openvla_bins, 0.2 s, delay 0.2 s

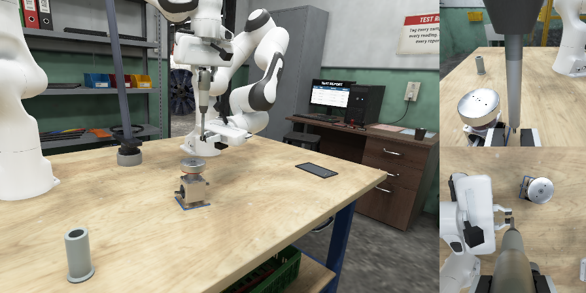R -47 -208 781, -5 96 28, -75 15 -64, 37. L -45 -26 845, -75 30 -59, -65 -24 72, 14. Camera 389, 5 -96 -28

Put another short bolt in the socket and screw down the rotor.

128 128 128 128 128 128 88 132 127 131 128 128 128 45
